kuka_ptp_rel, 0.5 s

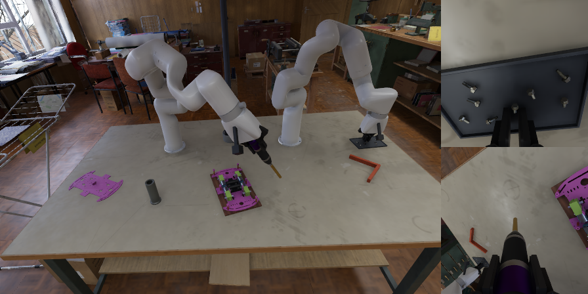R joints -2 22 44 93 14 56 51, 517 89 289, -7 50 -86, -36 -82 -45, 31. L joints -23 17 -54 144 3 28 -84, 110 722 31, -20 2 -98, -10 -100 0, 9. Camera 1165 10 724, -83 -6 -55, -2 100 -8

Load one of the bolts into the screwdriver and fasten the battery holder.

R: GRIP(0.0)
L: PTP_REL {A1 -0.77, A2 0.48, A3 0.73, A4 -0.53, A5 0.67, A6 0.61, A7 -0.62}
L: GRIP(3.8)
